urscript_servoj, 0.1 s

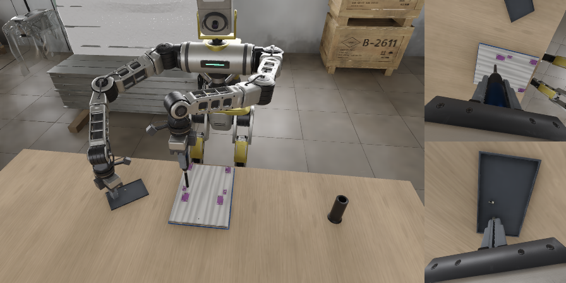R joints 78 43 -101 63 -89 69 -129, 534 -336 775, 0 -1 -100, 51 86 0, 2. L joints 94 -4 -84 51 -91 97 -33, 525 -37 988, 0 0 -100, -100 -4 0, 31. Torso joints 384. Base. Camera 1140 176 1590, -76 -15 -63, -17 99 -3
servoj([1.3618, 0.7503, -1.7591, 1.1020, -1.5606, 1.2084, -2.2453]) # right
rq_move(251) # right
servoj([1.6414, -0.0611, -1.4599, 0.8934, -1.5838, 1.7005, -0.5750]) # left
rq_move(184) # left
set_torso([0.384])
set_base([0.000, 0.000, 0.0000])

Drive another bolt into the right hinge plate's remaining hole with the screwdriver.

servoj([1.3596, 0.7487, -1.7592, 1.0991, -1.5606, 1.2066, -2.2465]) # right
rq_move(244) # right
servoj([1.6427, -0.0626, -1.4592, 0.8906, -1.5830, 1.7021, -0.5763]) # left
rq_move(254) # left
set_base([0.000, 0.000, 0.0003])
